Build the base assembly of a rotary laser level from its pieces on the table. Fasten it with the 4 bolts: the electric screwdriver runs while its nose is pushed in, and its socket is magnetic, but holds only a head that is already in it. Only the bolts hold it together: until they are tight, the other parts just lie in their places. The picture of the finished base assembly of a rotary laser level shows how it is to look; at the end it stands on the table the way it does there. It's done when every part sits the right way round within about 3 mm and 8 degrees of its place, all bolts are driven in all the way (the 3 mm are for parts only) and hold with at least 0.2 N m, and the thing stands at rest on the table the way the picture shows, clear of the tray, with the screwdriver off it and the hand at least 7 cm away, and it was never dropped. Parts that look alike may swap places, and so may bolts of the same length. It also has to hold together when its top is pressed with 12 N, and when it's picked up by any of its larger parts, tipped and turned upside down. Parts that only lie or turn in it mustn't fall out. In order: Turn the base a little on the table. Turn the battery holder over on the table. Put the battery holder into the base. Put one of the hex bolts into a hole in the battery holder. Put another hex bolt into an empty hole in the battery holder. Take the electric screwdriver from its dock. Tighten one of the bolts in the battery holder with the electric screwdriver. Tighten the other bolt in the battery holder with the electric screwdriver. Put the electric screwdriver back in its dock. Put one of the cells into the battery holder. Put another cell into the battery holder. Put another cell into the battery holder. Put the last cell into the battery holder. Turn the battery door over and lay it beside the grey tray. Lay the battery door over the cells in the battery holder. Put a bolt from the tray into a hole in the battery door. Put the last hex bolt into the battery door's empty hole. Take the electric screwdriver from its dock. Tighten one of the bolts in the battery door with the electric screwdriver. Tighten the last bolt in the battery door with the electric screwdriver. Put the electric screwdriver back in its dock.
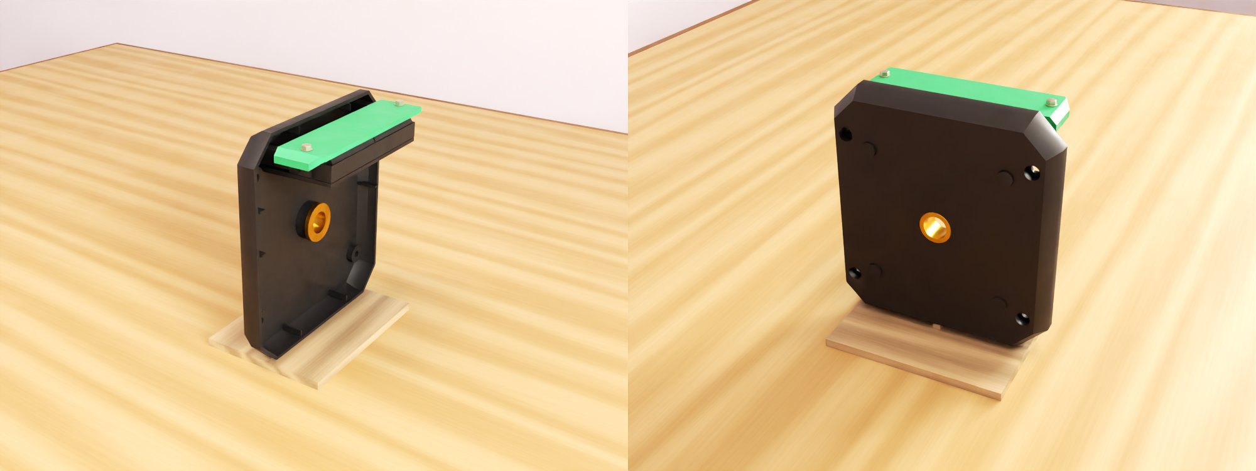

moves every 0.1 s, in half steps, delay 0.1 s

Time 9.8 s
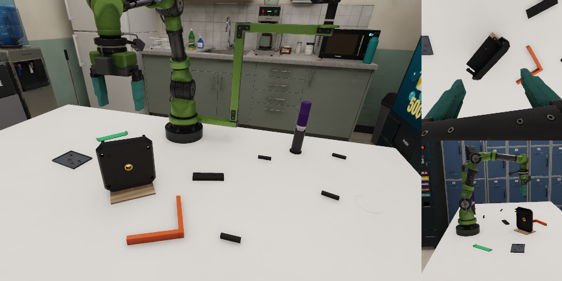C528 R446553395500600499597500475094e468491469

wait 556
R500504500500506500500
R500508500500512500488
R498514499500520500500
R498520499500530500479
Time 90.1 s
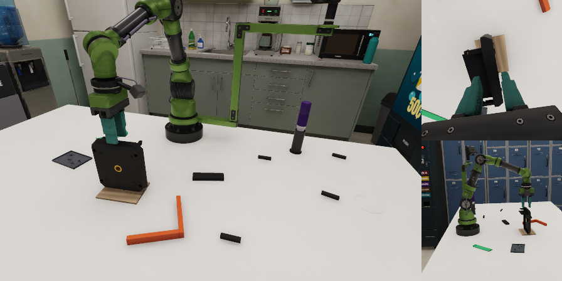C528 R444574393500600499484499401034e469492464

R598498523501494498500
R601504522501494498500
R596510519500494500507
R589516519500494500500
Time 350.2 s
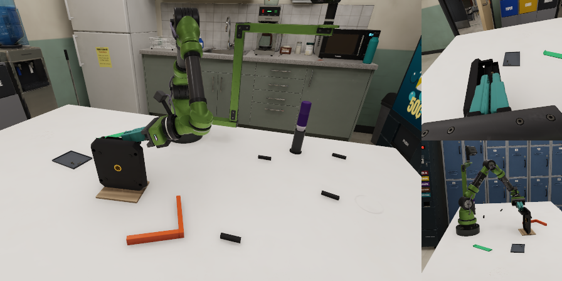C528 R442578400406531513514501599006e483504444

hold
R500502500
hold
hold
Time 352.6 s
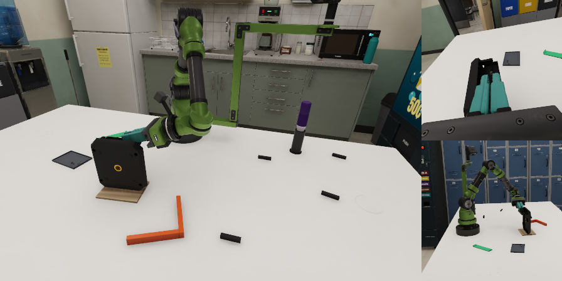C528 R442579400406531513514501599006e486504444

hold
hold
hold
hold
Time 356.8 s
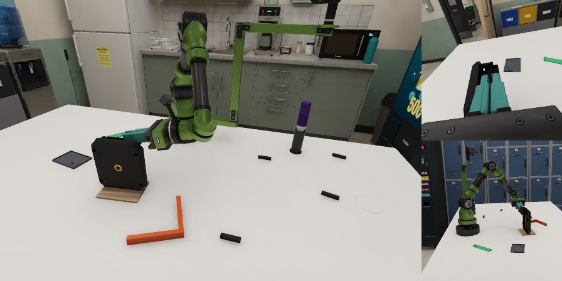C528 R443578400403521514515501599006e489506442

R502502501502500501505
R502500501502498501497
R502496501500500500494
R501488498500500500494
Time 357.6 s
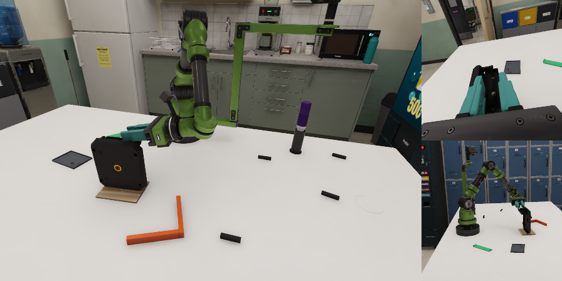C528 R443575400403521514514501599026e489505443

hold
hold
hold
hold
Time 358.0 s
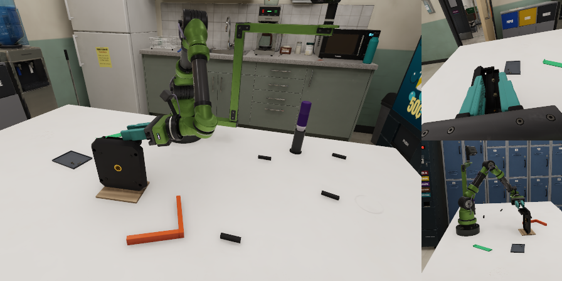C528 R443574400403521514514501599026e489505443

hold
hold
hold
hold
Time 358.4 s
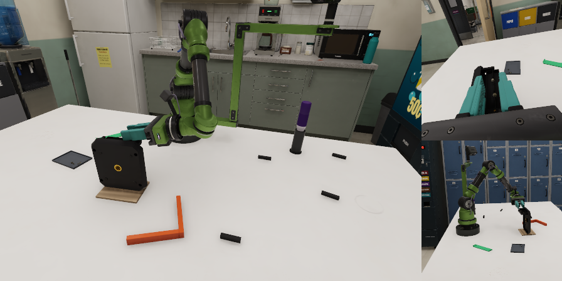C528 R443574400403520514514501599026e489505443

hold
hold
hold
hold
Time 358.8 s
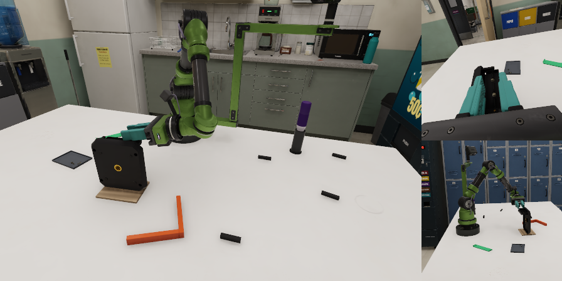C528 R443574400403520514514501599026e489505443

hold
hold
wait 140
R503498499
R517490497
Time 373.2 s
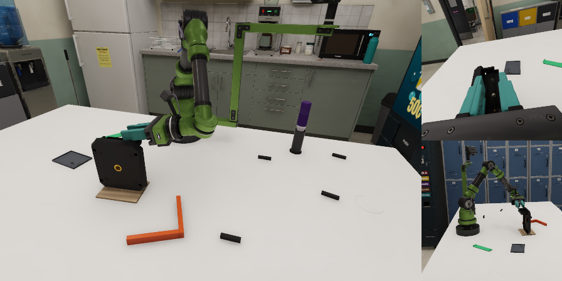C528 R443574400403520514514501599026e489505443

R532482495499500497500
R544480496500504490500
R549482499498510482500
R549486499495514472500
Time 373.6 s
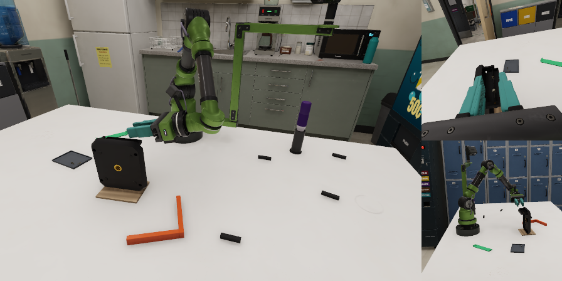C528 R450571400404524515515501599026e491504445

R546492500492514468500
R545494501492516468500
R547494503491516467500
R549496502489516466500
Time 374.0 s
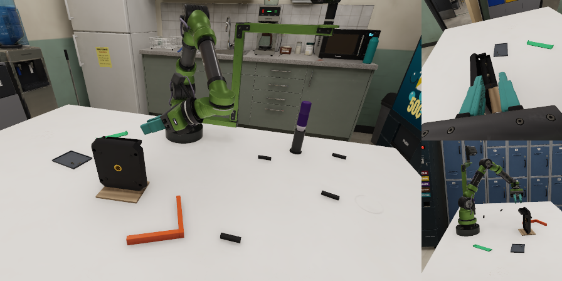C528 R460569400414545523526501597026e489501449

R549496502489518466507
R549498502490518469500
R553498504489518471500
R556496507486518471500
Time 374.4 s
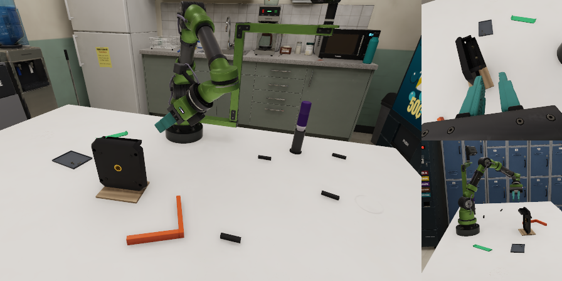C528 R472568400433569529540500592026e486499452

R556496507484520470500
R560498507484520470500
R562500508485520473500
R564502512484522474500
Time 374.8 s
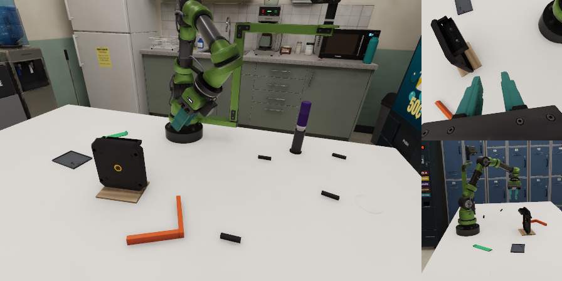C528 R485567402454584528553500585033e484496455

R568504514482522476506
R572504515481524478500
R575502517483526479500
R579502522484528482500
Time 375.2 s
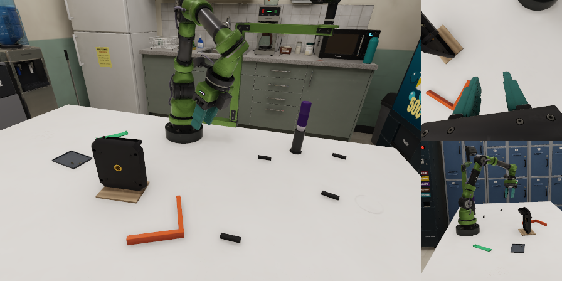C528 R500568405475594522567501574039e484494461

R584502526484530484500
R589500529488534489500
R594500532492536494508
R597500539497536498500
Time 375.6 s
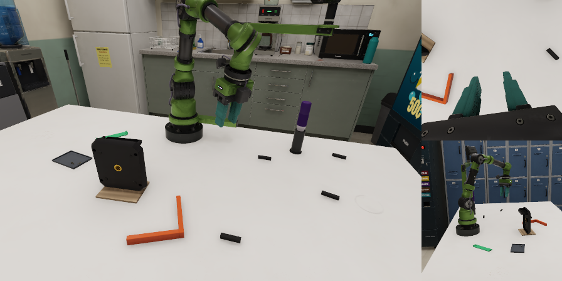C528 R517568410488598517581500559039e485493464

R595498542504536501500
R589500543512536503500
R582502543515534506500
R573504542520530506500
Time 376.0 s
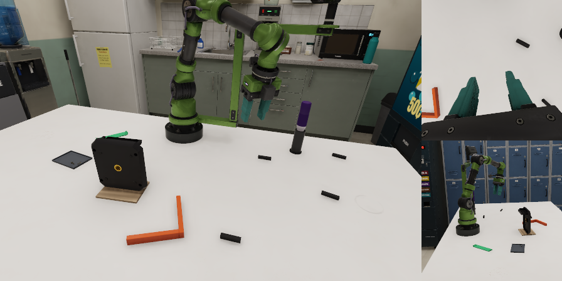C528 R539568420492597524595500532047e493496461

R568506542524528504500
R565510539527528504500
R560512536528526502507
R557514534529524503500
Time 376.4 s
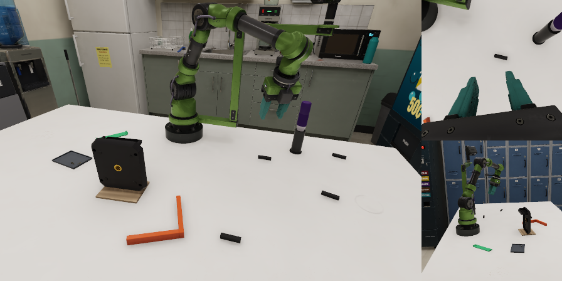C528 R554570429495590543599500511047e501502454

R555514533530522501500
R555514533530522499500
R554516531531522497500
R554518531531522497500
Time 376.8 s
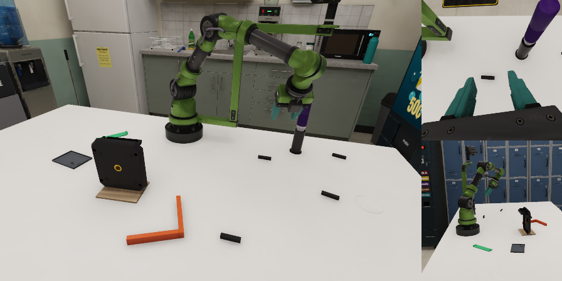C528 R565572435502580560600500496054e506508449

R552518530529522496500
R550518529531522494500
R551518528530522491500
R548516525527520492500
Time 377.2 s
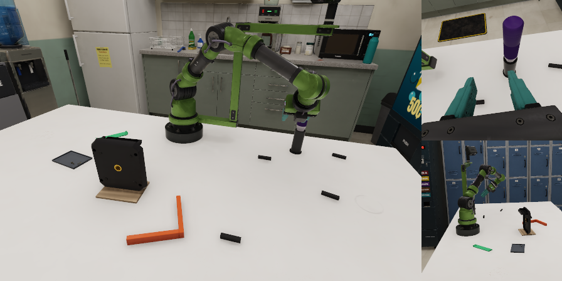C528 R578577443517561577598500478054e511516443

R543514522526518494506
R534512518521514495500
R522508510513510495500
R511502505
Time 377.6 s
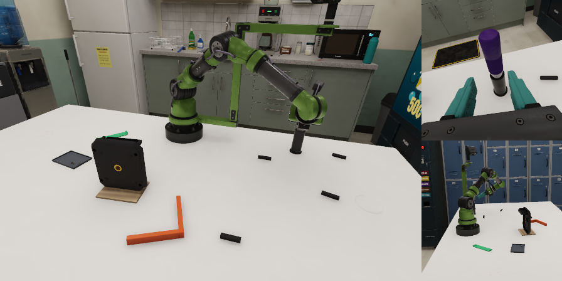C528 R585579447528547583595501467054e513519441

hold
hold
hold
hold
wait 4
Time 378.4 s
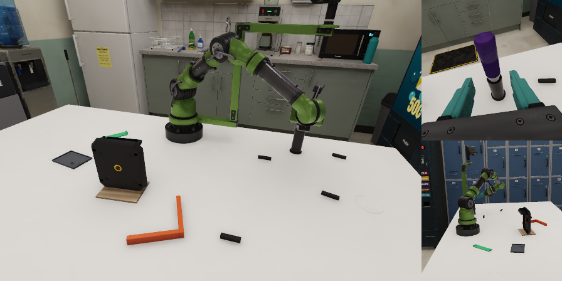C528 R587580447531545584594500466060e513520441

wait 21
R505506511
R510512524
R512516535
R515518539
R514514536e503500502
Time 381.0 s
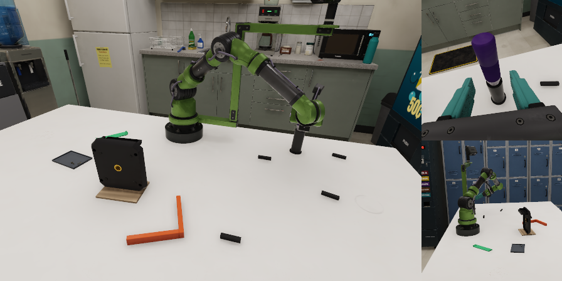C528 R589582452531545584594500466060e514519442

R511510529
R508506524
R506504523
R504502515
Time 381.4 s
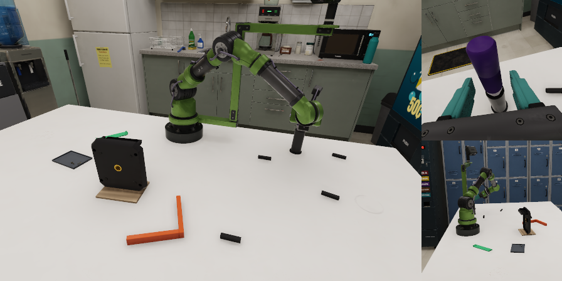C528 R591584459531545584594500466060e515519443

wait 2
R500500500500500500460
R500500500500500500460
R500500500500500500460
hold
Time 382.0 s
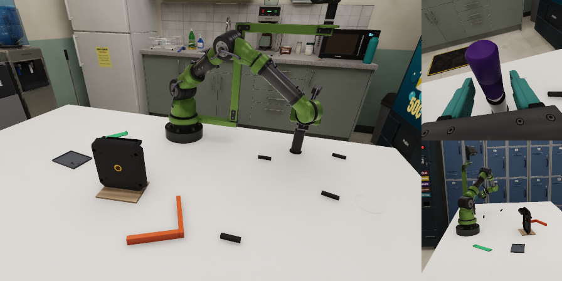C528 R592585461531545584594500466060e515519444

hold
R500500500500500500460
R500500500500500500490
R500500500500500500490
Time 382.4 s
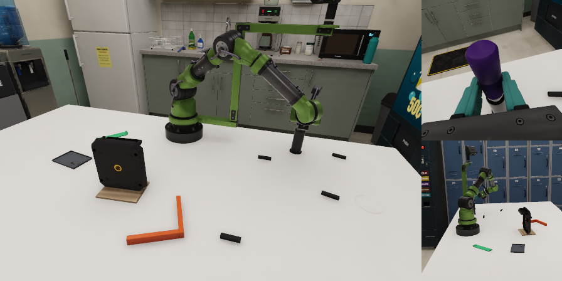C528 R592585461531545584594500466035e515519444

R500500500500500500490
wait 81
R500490500
R500472500
R501444498
R501424498
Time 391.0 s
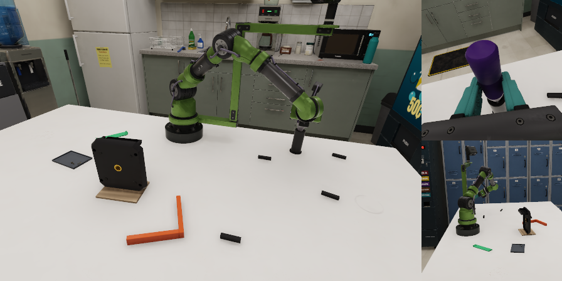C528 R592579460531545584594500466035e514516445

R500410500
R500406500
R492406494501504498500
R474410485501510498500
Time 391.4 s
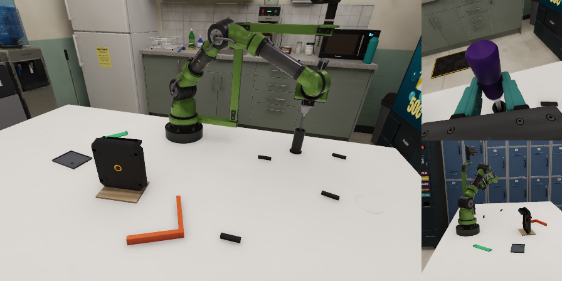C528 R591562460531546584594500465035e511511448

R456420472503520499500
R439436458502528501500
R428446449500532500500
R423450446500534500500
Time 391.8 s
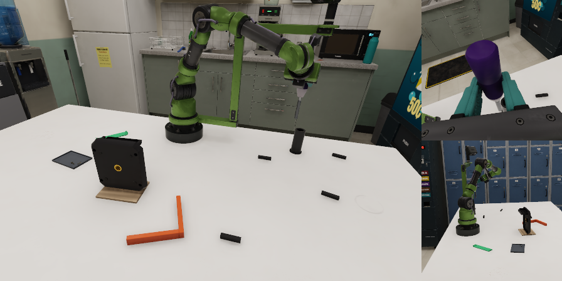C528 R579545452547545576585500447035e495498457

R422454444500534500500
R420460443500534500500
R419466441500534500500
R417472434502534501500
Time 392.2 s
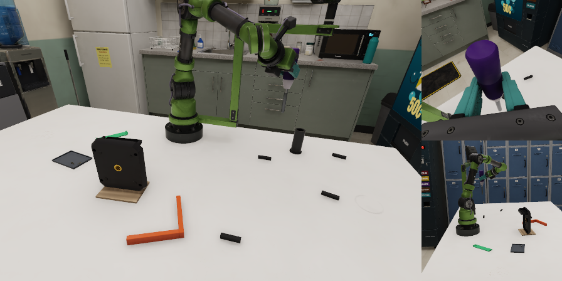C528 R564536441564545563570499429035e485492466

R415478430502534501500
R416484428500534500500
R414490427500534500500
R413496429500534500500
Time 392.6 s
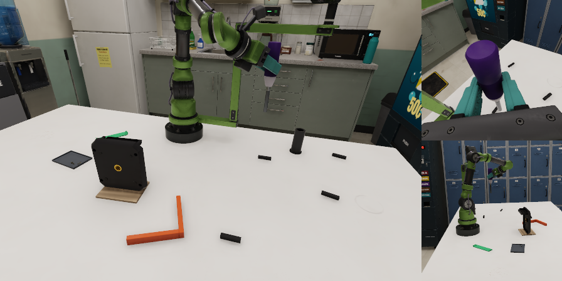C528 R543532424579545542547500412035e477489473

R411498432500534500500
R410498437500534500500
R407500442500534500500
R403502447500534500500
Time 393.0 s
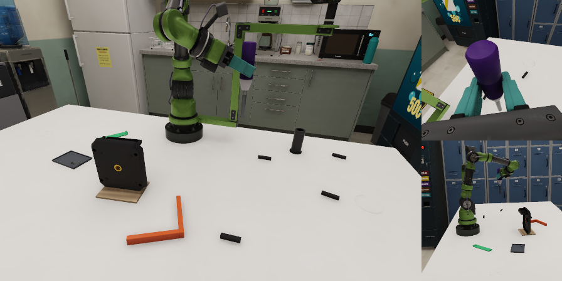C528 R526532412586545523526500403035e474489474

R399502453500534500500
R397500459500534500500
R397498464500534500500
R394498467500534500500
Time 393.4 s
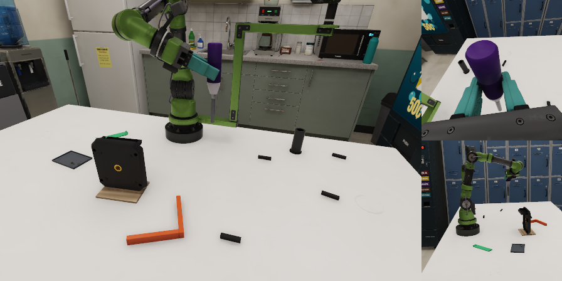C528 R503532402589545500500500400035e471489475

R391500472500534500500
R389502478500536500500
R391506486500536500500
R392512492500534500500
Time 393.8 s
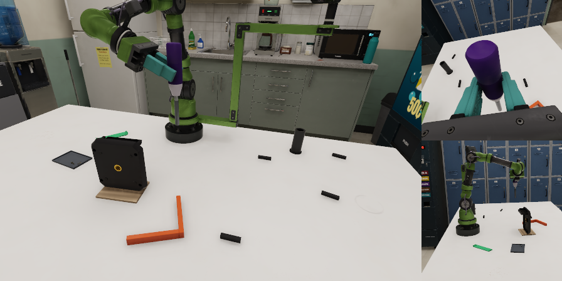C528 R479532396586545477474500403035e468489475

R392518499500534500500
R395522506500534500500
R408526508500530500500
R428532507500524500500
